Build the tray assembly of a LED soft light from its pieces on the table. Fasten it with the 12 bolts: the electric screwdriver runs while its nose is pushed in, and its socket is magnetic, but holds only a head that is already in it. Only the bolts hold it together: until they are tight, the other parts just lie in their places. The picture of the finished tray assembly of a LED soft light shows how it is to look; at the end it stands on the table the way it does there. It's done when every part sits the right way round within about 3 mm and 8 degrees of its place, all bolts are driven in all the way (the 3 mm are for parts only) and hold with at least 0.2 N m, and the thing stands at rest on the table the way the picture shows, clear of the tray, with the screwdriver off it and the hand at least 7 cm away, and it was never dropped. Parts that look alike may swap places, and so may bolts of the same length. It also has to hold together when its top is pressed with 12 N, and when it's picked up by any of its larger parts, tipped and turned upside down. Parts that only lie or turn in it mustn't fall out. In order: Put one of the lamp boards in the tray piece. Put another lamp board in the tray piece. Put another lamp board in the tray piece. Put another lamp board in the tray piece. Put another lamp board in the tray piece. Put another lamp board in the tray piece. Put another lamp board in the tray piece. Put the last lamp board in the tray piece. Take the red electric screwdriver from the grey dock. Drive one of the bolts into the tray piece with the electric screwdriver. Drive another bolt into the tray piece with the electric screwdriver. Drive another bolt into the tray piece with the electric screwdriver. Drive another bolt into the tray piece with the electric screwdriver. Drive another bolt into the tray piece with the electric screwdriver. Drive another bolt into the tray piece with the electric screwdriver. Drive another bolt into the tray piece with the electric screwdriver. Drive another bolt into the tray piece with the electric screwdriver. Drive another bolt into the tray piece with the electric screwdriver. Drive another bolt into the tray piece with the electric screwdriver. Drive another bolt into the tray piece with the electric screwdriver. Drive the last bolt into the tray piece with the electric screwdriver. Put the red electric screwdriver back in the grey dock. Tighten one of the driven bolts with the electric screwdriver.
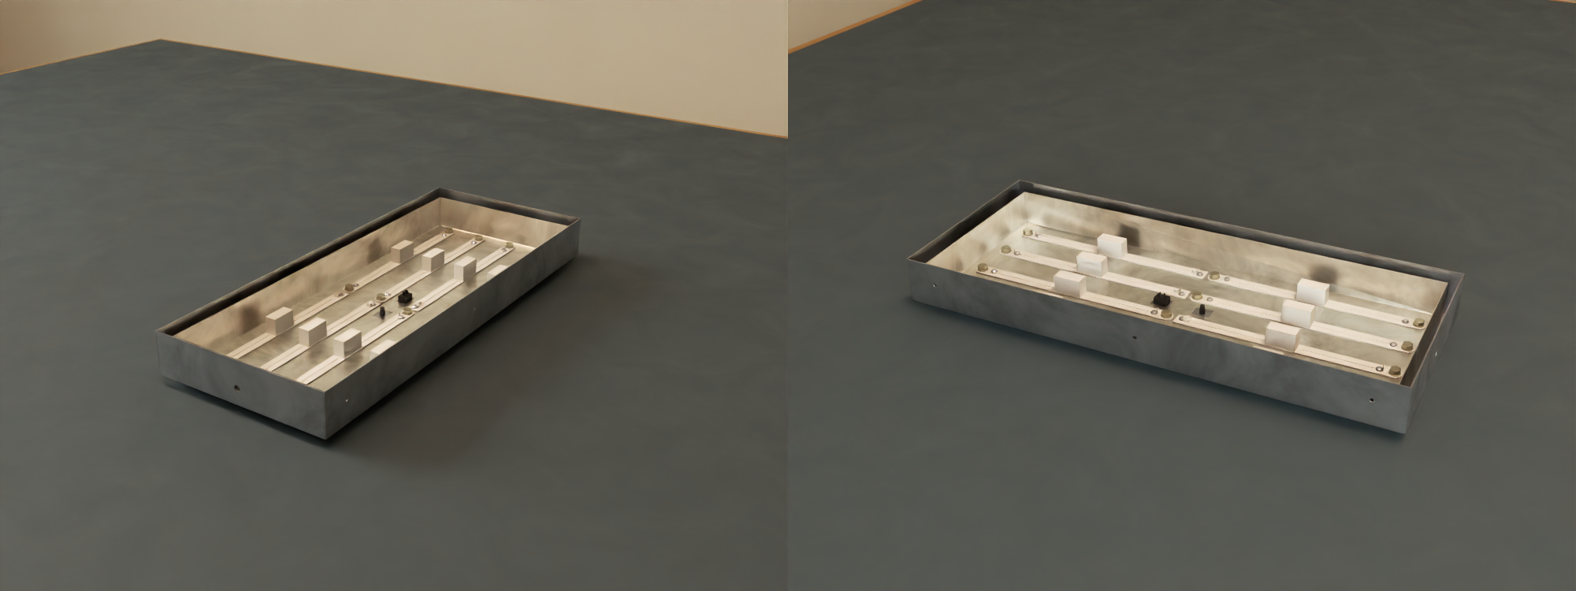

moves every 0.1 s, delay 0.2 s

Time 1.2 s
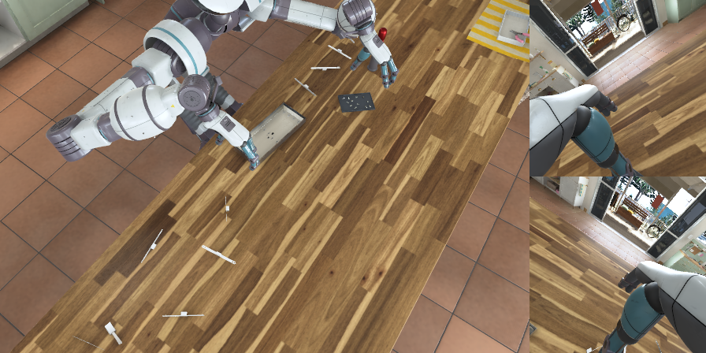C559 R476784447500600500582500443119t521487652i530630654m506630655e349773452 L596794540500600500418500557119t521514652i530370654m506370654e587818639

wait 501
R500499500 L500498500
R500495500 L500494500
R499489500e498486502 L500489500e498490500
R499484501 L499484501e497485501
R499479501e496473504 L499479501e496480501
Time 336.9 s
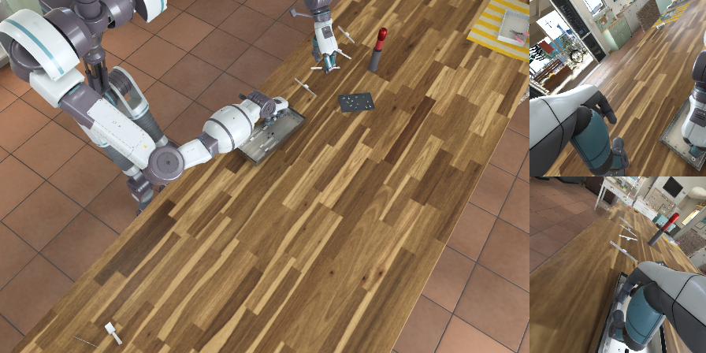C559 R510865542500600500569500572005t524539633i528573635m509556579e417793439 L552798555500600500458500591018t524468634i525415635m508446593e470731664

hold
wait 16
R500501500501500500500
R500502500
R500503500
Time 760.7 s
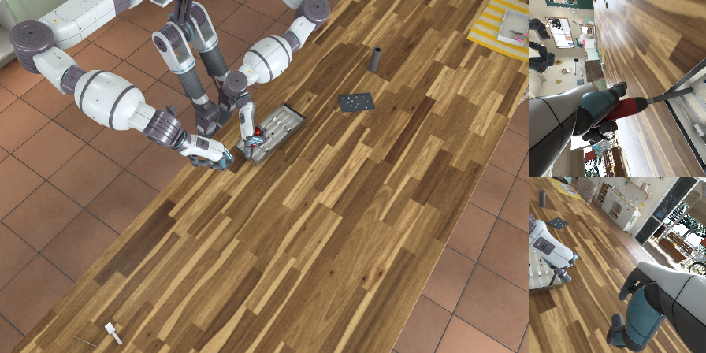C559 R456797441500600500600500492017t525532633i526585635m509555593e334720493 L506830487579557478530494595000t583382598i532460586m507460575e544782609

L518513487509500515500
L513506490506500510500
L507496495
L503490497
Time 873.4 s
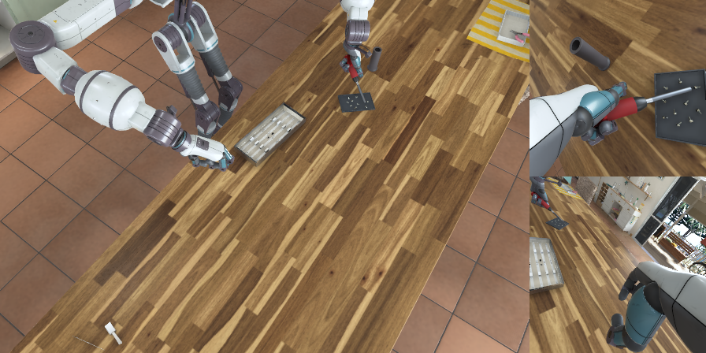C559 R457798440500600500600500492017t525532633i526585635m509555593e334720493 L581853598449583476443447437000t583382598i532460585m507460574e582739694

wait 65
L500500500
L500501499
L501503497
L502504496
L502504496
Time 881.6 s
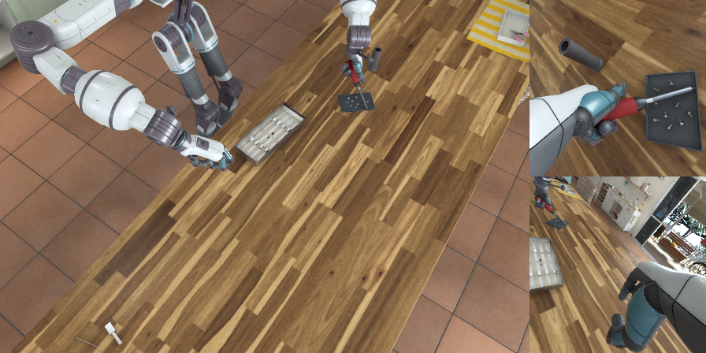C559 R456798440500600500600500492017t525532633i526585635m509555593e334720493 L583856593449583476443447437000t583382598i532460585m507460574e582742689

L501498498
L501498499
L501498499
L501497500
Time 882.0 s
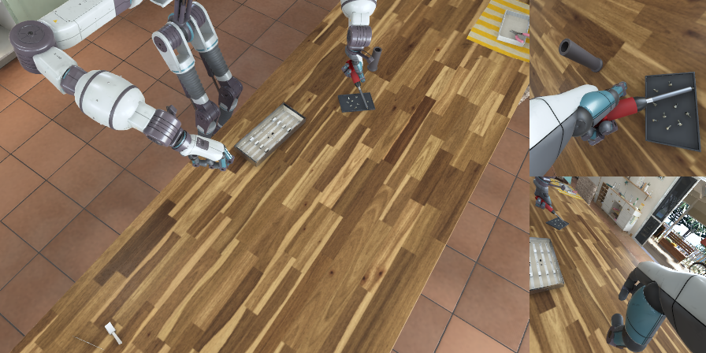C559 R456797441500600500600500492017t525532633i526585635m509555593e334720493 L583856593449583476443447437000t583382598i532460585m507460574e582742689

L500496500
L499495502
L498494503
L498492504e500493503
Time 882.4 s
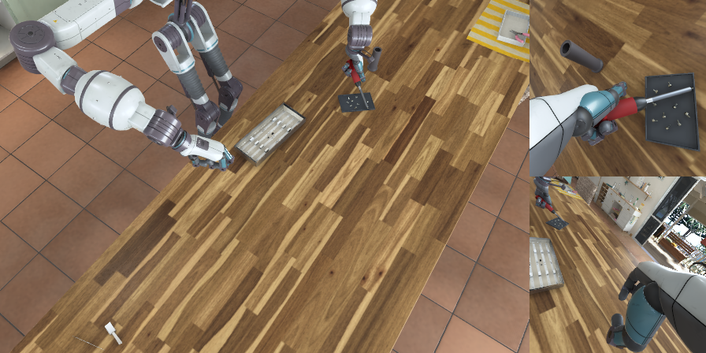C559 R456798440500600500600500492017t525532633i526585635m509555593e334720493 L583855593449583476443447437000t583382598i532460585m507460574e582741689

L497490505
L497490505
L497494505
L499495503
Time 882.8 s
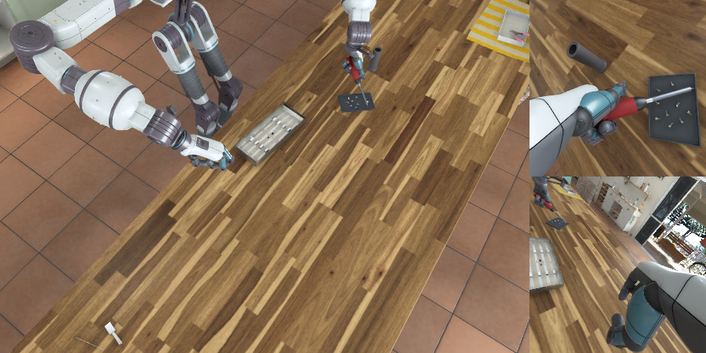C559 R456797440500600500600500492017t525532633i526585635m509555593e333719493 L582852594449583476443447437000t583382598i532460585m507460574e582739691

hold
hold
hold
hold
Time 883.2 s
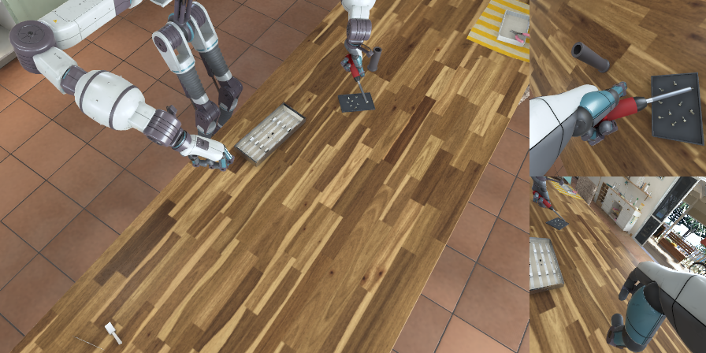C559 R456798440500600500600500492017t525532633i526585635m509555593e334719493 L582851595449583476443447437000t583382598i532460585m507460574e582738693

hold
hold
hold
hold
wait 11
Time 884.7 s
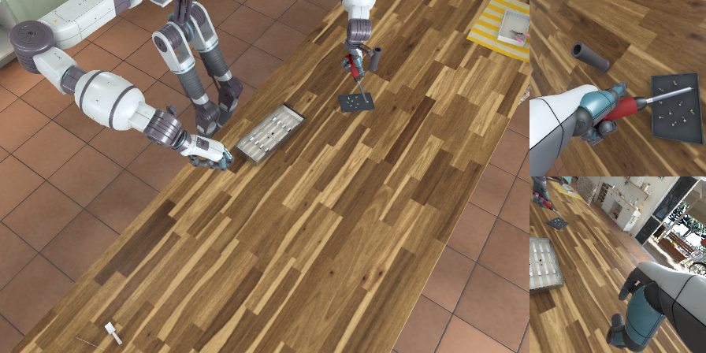C559 R456798440500600500600500492017t525532633i526585635m509555593e334719493 L582851595449583476443447437000t583382598i532460585m507460574e582738693

hold
hold
hold
hold
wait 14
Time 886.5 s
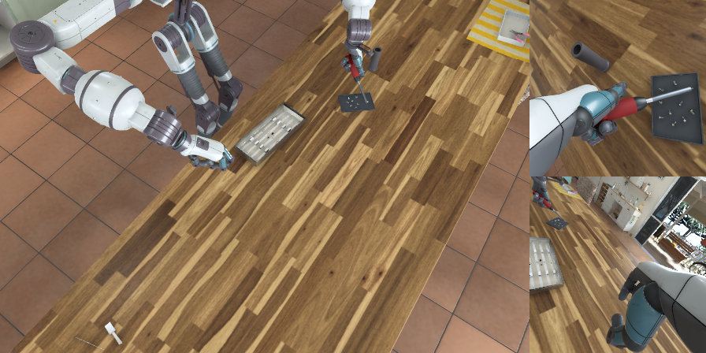C559 R456798440500600500600500492017t525532633i526585635m509555593e334719493 L582851595449583476443447437000t583382598i532460585m507460574e582738693

hold
hold
hold
hold
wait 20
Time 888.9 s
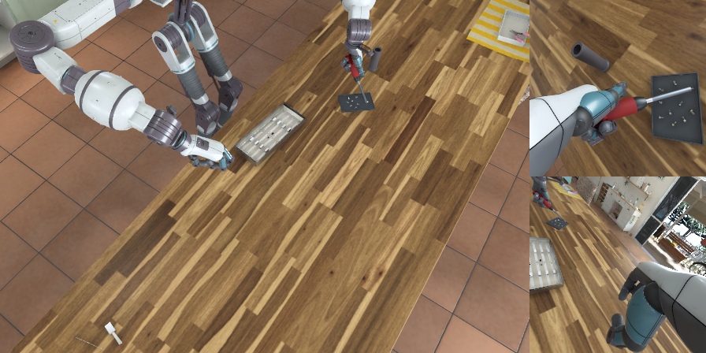C559 R456798440500600500600500492017t525532633i526585635m509555593e334719493 L582851595449583476443447437000t583382598i532460585m507460574e582738693

hold
hold
hold
hold
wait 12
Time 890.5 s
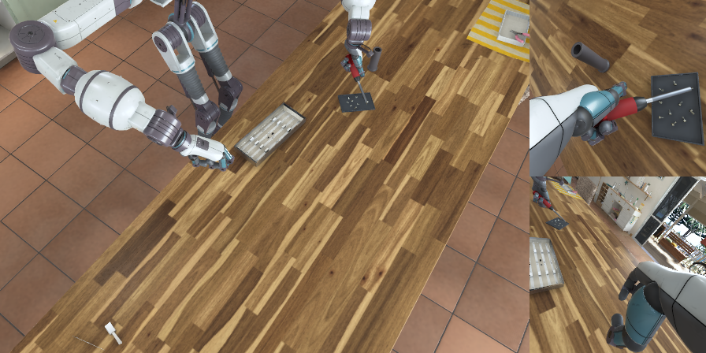C559 R456798440500600500600500492017t525532633i526585635m509555593e334719493 L582851595449583476443447437000t583382598i532460585m507460574e582738693

hold
hold
hold
hold
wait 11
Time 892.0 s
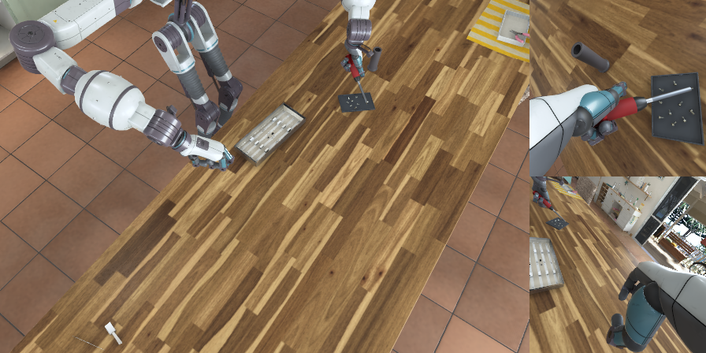C559 R456798440500600500600500492017t525532633i526585635m509555593e334719493 L582851595449583476443447437000t583382598i532460585m507460574e582738693

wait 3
L499496500
L498490499
L490480496502498501500
L478469491505494502500
L466464484508490504500
L461464476510486507500e504487468
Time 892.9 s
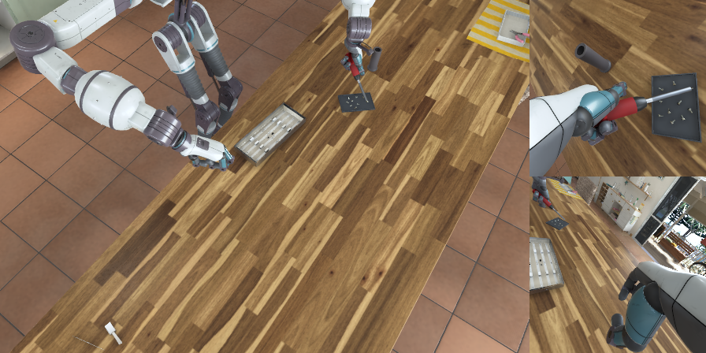C559 R457797441500600500600500492017t525532633i526585635m509555593e334719493 L580847595448582476445447436000t583382598i532460585m507460574e582736693

L460468470512483510500
L464469465514480512500
L467470462514477514500
L470473459512474516500e498505459
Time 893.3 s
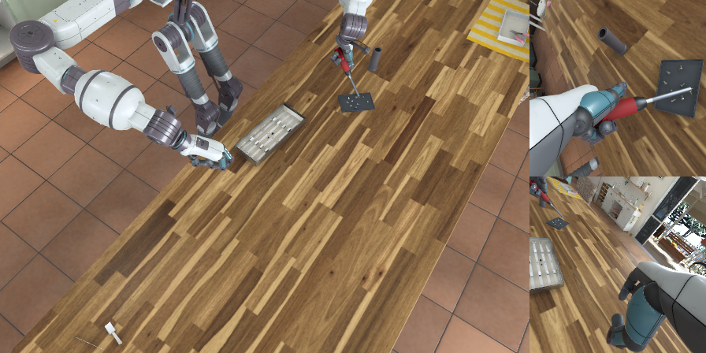C559 R456798441500600500600500492017t525532633i526585635m509555593e334720493 L565832586446581476463452420000t583382598i532460585m507460574e583732682

L474475457510473517500
L479475457509472518500
L484478460507471518500
L488482463504470517500e498515495
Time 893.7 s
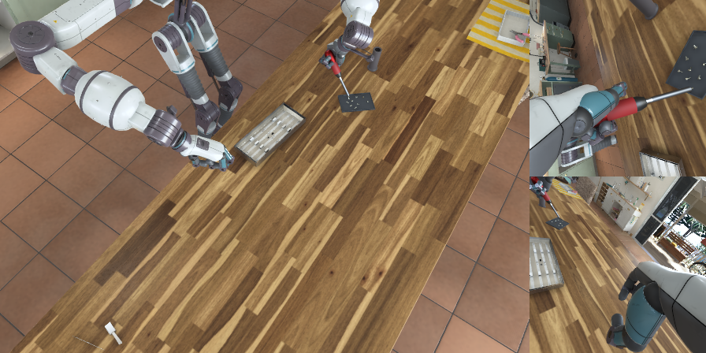C559 R456798440500600500600500492017t525532633i526585635m509555593e334720493 L553821569440573469504464407000t583382598i532460585m507460574e583733666

L491485468502469517500
L493486473500468516500
L495489478498468515500e500517529
L496490482496467514500
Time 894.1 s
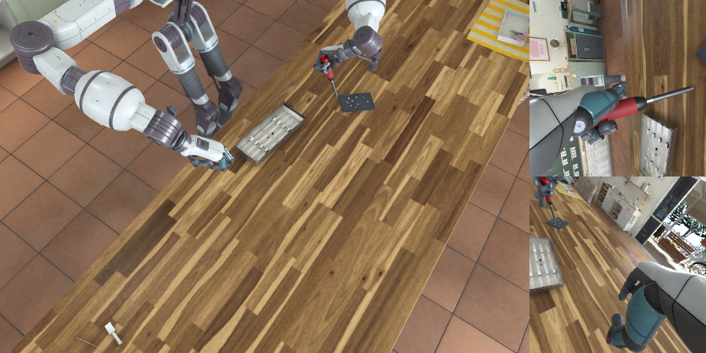C559 R456798440500600500600500492017t525532633i526585635m509555593e333720493 L547813552441562449550478416000t583382598i532460585m507460574e582739663

L496492487495467512500
L495495492495466510500
L493496495495466509500e496513549
L490497498494466507500
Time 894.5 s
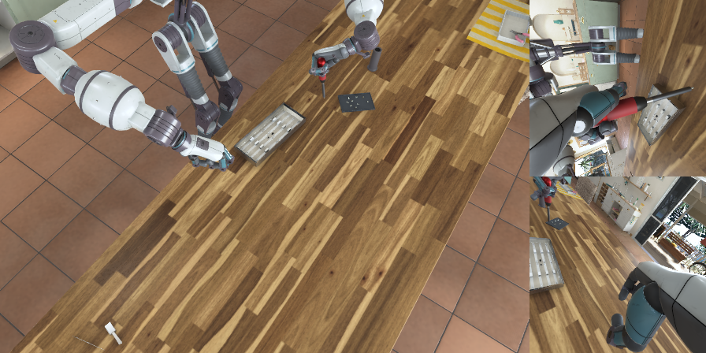C559 R456798440500600500600500492017t525532633i526585635m509555593e334719493 L546808543460550423585489448000t583382598i532460585m507460574e582746676

L488499501494466505500
L486501503495467504500
L483502504496469503500
L476503503497472503500
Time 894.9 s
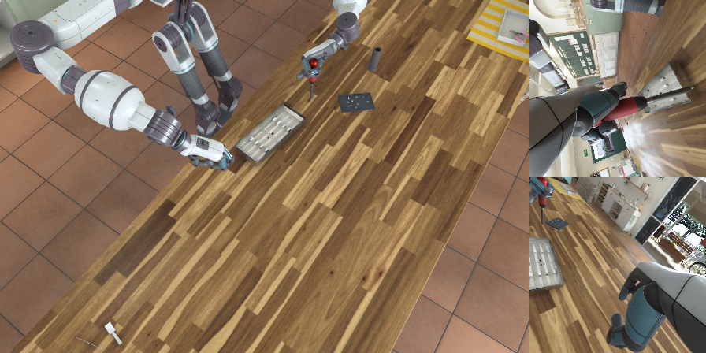C559 R457798441500600500600499492017t525532633i526585635m509555593e334720493 L544807541497542409600495494000t583382598i532460585m507460574e580750694

L471504502497475502500e507474483
L468511502499480501500e506486474
L467520501500486500500
L474526501501492500500
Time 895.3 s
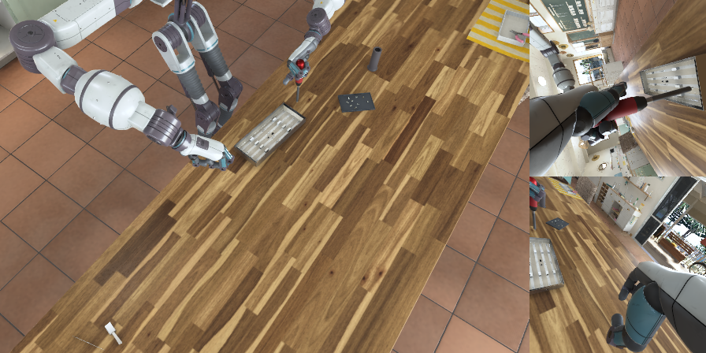C559 R456797441500600500600500492017t525532633i526585635m509555593e333719493 L537808542532537413594500534000t583382598i532460585m507460574e581744696

L488527500
L498522501
L500515501
L499506501
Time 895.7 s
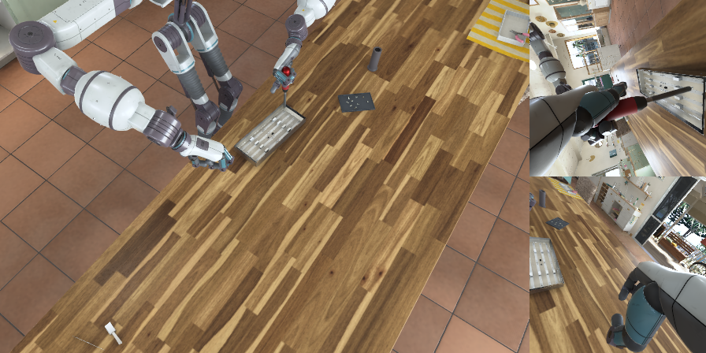C559 R456798440500600500600500492017t525532633i526585635m509555593e334720493 L528818542544537418588500547000t583382598i532460585m507460574e581750688

L499502500501500501500
hold
hold
hold
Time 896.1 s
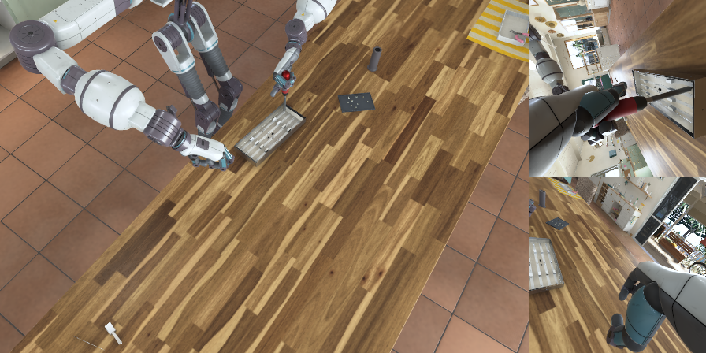C559 R456797441500600500600500492017t525532633i526585635m509555593e334720493 L528822542544538418588500547000t583382598i532460585m507460574e580754688

hold
hold
hold
hold
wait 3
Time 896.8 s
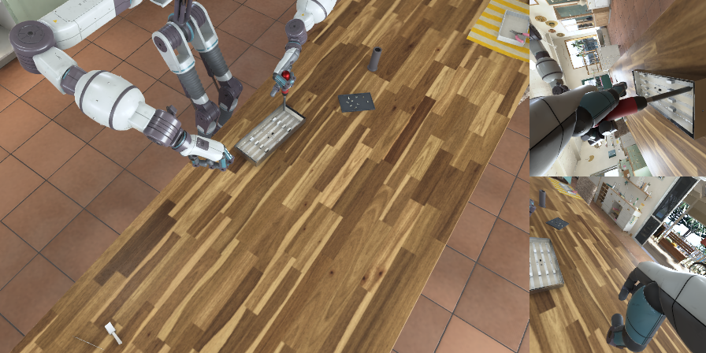C559 R456798440500600500600500492017t525532633i526585635m509555593e334720493 L528822542544538418588500547000t583382598i532460585m507460574e580754688

hold
L500499500501500501500
hold
hold
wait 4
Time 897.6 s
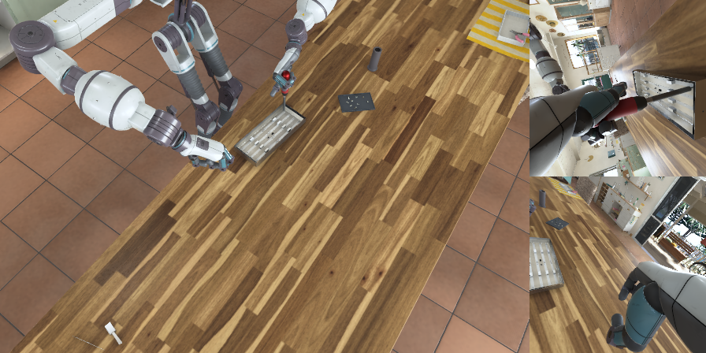C559 R456798440500600500600500492017t525532633i526585635m509555593e334720493 L528822542543539419588501547000t583382598i532460585m507460574e580754688

hold
hold
hold
hold
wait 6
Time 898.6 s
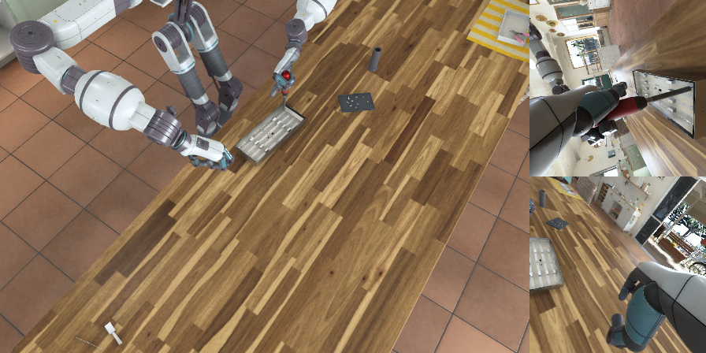C559 R456798440500600500600500492017t525532633i526585635m509555593e334720493 L528822542543539419588501547000t583382598i532460585m507460574e580754688

hold
hold
hold
hold
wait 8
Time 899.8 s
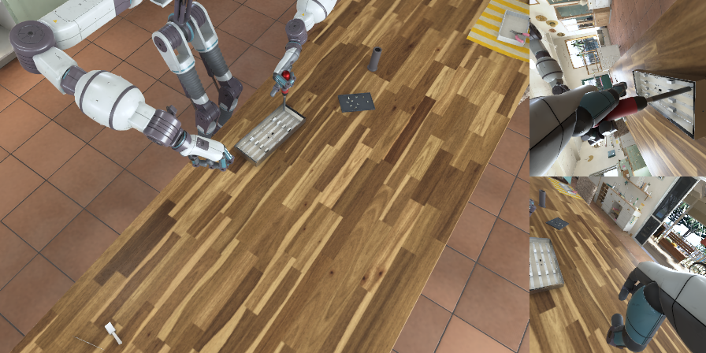C559 R456798440500600500600500492017t525532633i526585635m509555593e334720493 L528822542543539419588501547000t583382598i532460585m507460574e580754688

hold
hold
hold
hold
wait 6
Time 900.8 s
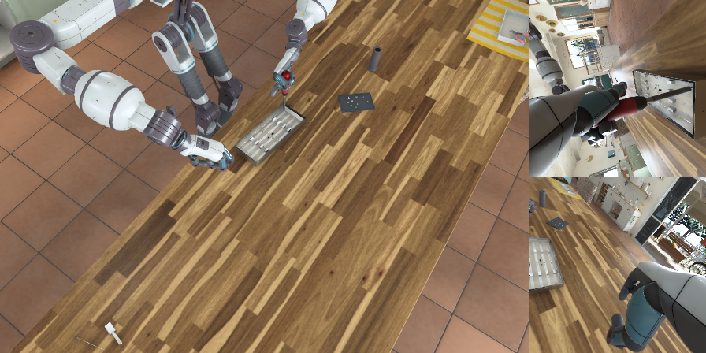C559 R456798440500600500600500492017t525532633i526585635m509555593e334720493 L528822542543539419588501547000t583382598i532460585m507460574e580754688

hold
hold
hold
hold
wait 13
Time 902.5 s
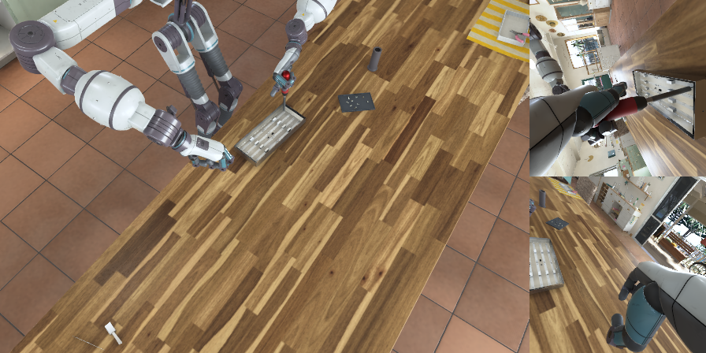C559 R456798440500600500600500492017t525532633i526585635m509555593e334720493 L528822542543539419588501547000t583382598i532460585m507460574e580754688

hold
hold
hold
hold
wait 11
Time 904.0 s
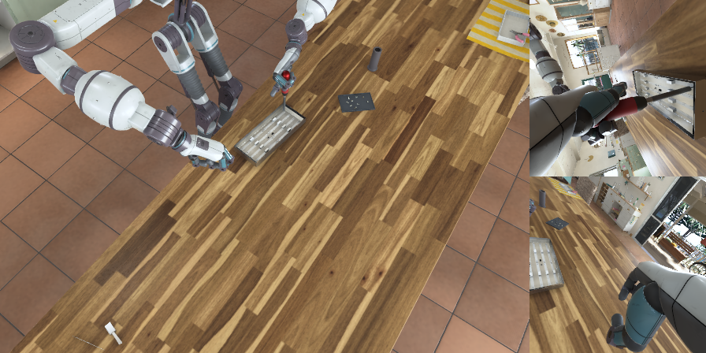C559 R456798440500600500600500492017t525532633i526585635m509555593e334720493 L528822542543539419588501547000t583382598i532460585m507460574e580754688

hold
hold
hold
hold
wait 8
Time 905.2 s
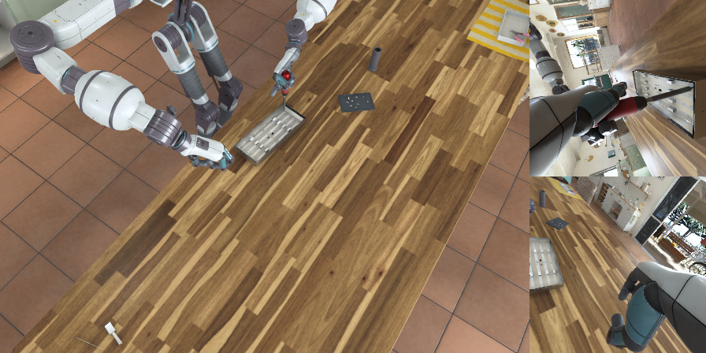C559 R456798440500600500600500492017t525532633i526585635m509555593e334720493 L528822542543539419588501547000t583382598i532460585m507460574e580754688

hold
hold
hold
hold
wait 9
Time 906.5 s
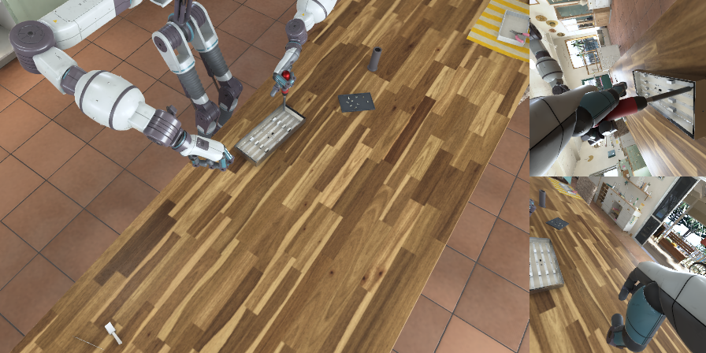C559 R456798440500600500600500492017t525532633i526585635m509555593e334720493 L528822542543539419588501547000t583382598i532460585m507460574e580754688

hold
hold
hold
hold
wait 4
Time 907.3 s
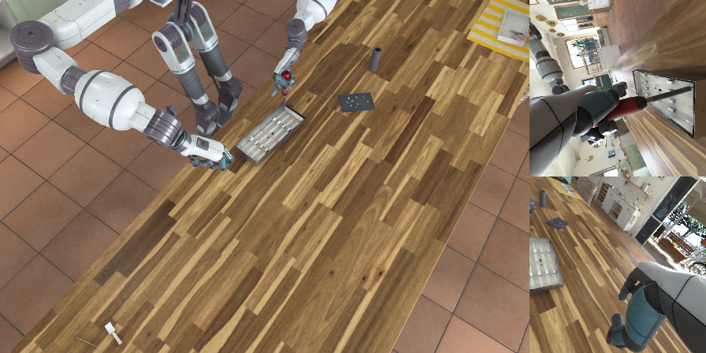C559 R456798440500600500600500492017t525532633i526585635m509555593e334720493 L528822542543539419588501547000t583382598i532460585m507460574e580754688

hold
L500500501
L500501501e500499500
L501501502
L502502502
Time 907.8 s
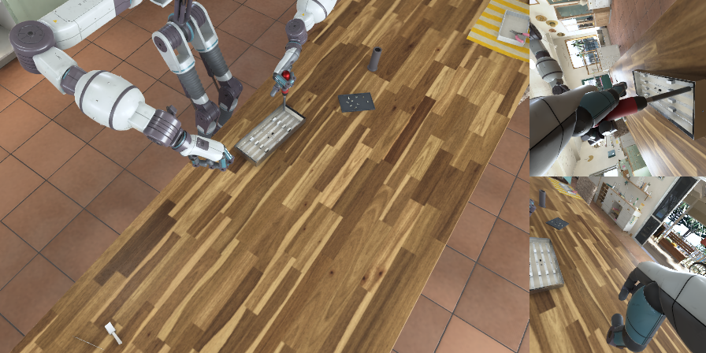C559 R456798440500600500600500492017t525532633i526585635m509555593e334720493 L528822542543539419588501547000t583382598i532460585m507460574e580754688

L501502502e500501502
L500502501e500501501
L500502501e500500500
L500502500e500500500
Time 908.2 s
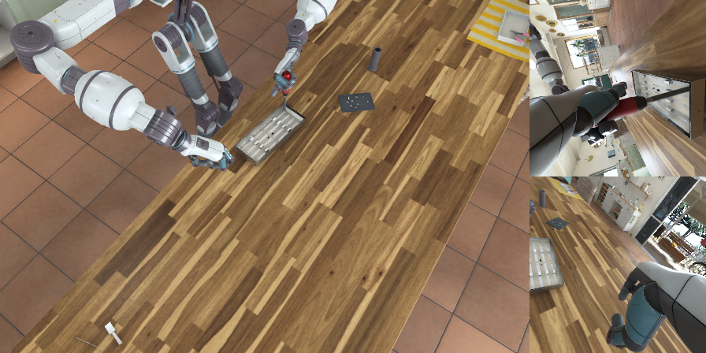C559 R456798440500600500600500492017t525532633i526585635m509555593e334720493 L528823543543539419588501547000t583382598i532460585m507460574e579755689

L500503501e500501499
Le500500499
L500501501e500500499
L499501500e500500499
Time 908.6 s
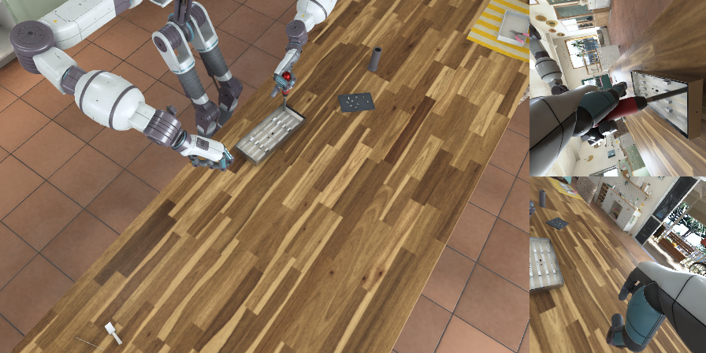C559 R456798440500600500600500492017t525532633i526585635m509555593e334720493 L528825543543539419588501547000t583382598i532460585m507460574e579756690

L499502500e500500498
L500501500e500499498
Le500499499
L500500500
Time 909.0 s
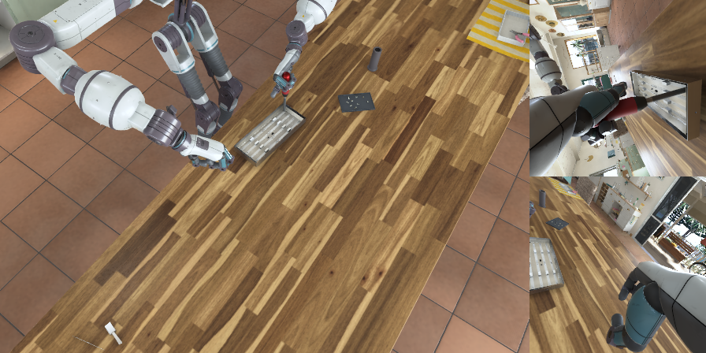C559 R456797440500600500600500492017t525532633i526585635m509555593e333720493 L528825543543539419588501547000t583382598i532460585m507460574e579756690

hold
hold
hold
hold
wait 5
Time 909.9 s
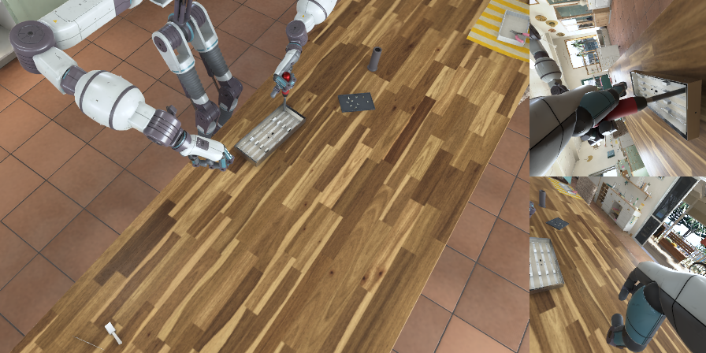C559 R456798440500600500600500492017t525532633i526585635m509555593e334720493 L528825543543539419588501547000t583382598i532460585m507460574e579756689

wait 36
L501500499
hold
L501500499
L500500499
hold
hold
hold
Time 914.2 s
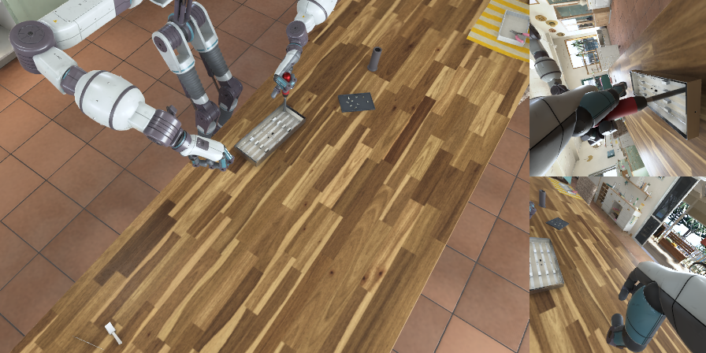C559 R456797440500600500600500492017t525532633i526585635m509555593e334720493 L528825542543539419588501547000t584382598i532460585m507460574e579756689

hold
hold
hold
hold
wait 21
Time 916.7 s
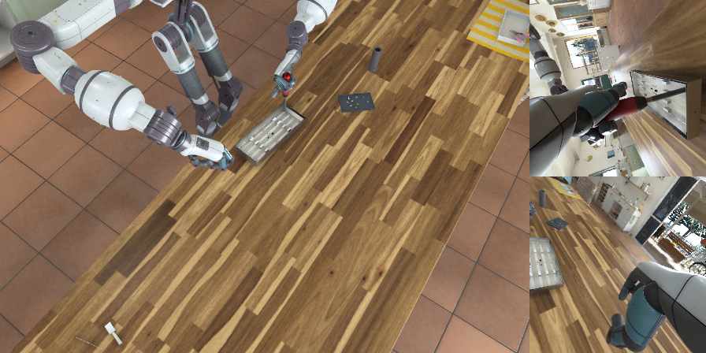C559 R456798440500600500600500492017t525532633i526585635m509555593e334720493 L528825542543539419588501547000t584382598i532460585m507460574e579756689

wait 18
L499500499
L499501499
L499502499
L499502499
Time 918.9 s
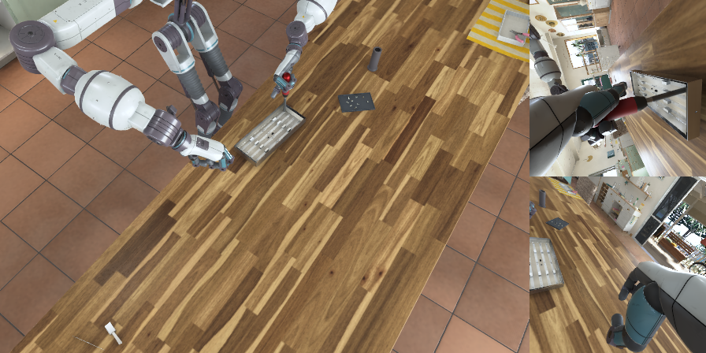C559 R456797441500600500600500492017t525532633i526585635m509555593e334720493 L528825542543539419588500547000t584382598i532460585m507460574e579756689

L500503498500500499500
L501504499
L501504499
L501505500
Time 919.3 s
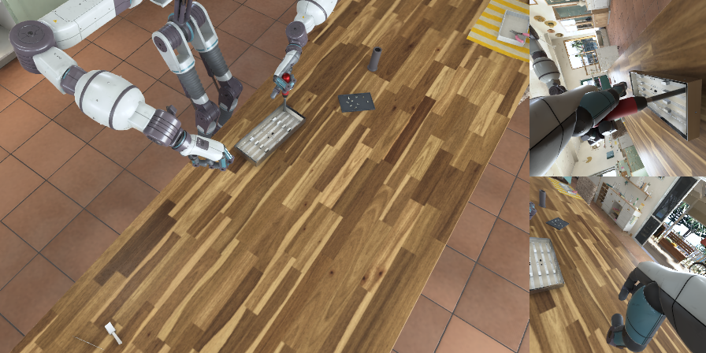C559 R456797441500600500600500492017t525532633i526585635m509555593e334720493 L528825542543539419588499547000t584382598i532460585m507460574e579755688

L501504499
L501504499
hold
L501504500499500499500
